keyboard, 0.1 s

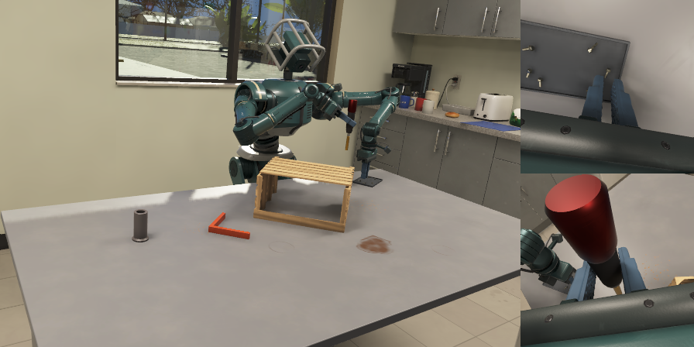R 392 289 1833, 87 49 -8, -9 0 -100, 29. L 515 548 2000, 1 100 0, -57 1 -82, 12. Base. Camera 589, 2 28 96, 100 -8 0

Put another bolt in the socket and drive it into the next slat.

R> x29 L> a1 r3 w2 x3
